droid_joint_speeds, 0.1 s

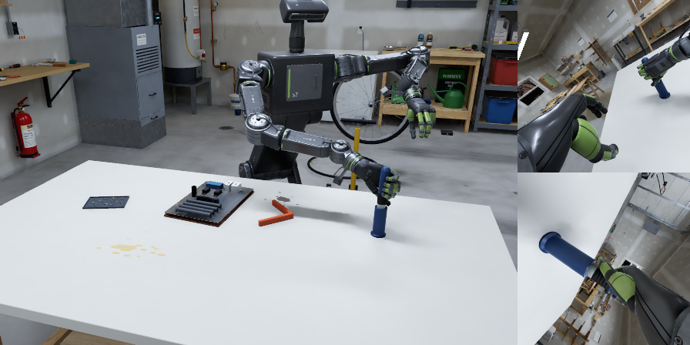R joints 62 17 -78 67 -1 -32 -16, 723 -54 911, 90 -33 -28, 29 94 -18, 0, tips 67 96 78, 22 58 95, 5 56 91, -12 54 87, -30 54 81. L joints 115 67 -123 122 41 -38 67, 520 239 1021, 33 -10 -94, -91 24 -34, 60, tips 15 -9 124, 24 -85 126, 6 -84 125, -10 -40 66, -21 -39 60. Torso joints 427. Base. Camera 1731 -892 1476, -86 36 -36, 39 92 0

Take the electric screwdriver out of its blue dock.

[0.02, 0.01, -0.01, 0.01, 0.04, 0.00, -0.02, 0.99, 0.000, 0.000, 0.000, 0.000, 0.000, 0.000, 0.000, 0.000, 0.000, 0.000, 0.000, 0.000, 0.000, 0.000, 0.000, 0.00, 0.00, 0.00, 0.00, 0.00, -0.01, 0.00, 0.38, 0.000, 0.000, 0.000, 0.000, 0.000, 0.000, 0.000, 0.000, 0.000, 0.000, 0.000, 0.000, 0.000, 0.000, 0.000, 0.000, 0.000, 0.000, 0.00]
